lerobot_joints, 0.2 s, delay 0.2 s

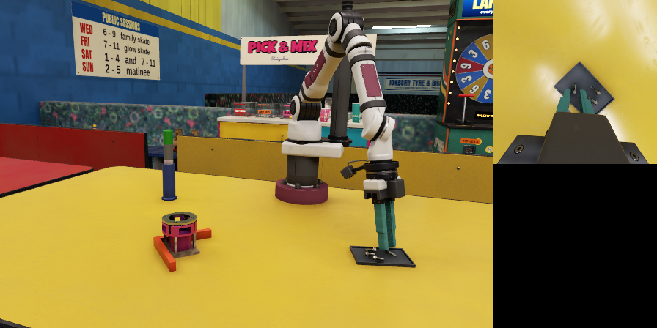R joints -32 42 107 6 24 -41, 359 250 28, 11 16 -98, 83 -56 0, 17. Camera 1145 196 340, -93 -31 -20, -32 95 2
{"j1.pos": -32.3, "j2.pos": 42.2, "j3.pos": 106.9, "j4.pos": 6.1, "j5.pos": 24.4, "j6.pos": -40.6, "grip.pos": 22}

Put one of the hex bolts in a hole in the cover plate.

{"j1.pos": -32.3, "j2.pos": 44.1, "j3.pos": 106.8, "j4.pos": 7.7, "j5.pos": 22.4, "j6.pos": -41.3, "grip.pos": 34}
